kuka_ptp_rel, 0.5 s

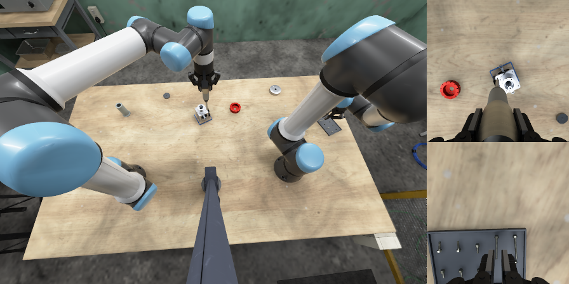R joints -64 1 136 137 90 6, 344 -698 58, 0 1 -100, 94 34 0, 9. L joints 36 5 95 100 90 36, 404 1 281, 0 0 -100, 0 100 0, 38. Camera -103 -4 839, 38 -2 -92, -6 -100 0

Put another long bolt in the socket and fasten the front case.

R: GRIP(9.3)
L: PTP_REL {A1 -0.01, A2 0.30, A3 1.39, A4 1.69, A5 0.00, A6 -0.01}
L: GRIP(27.8)
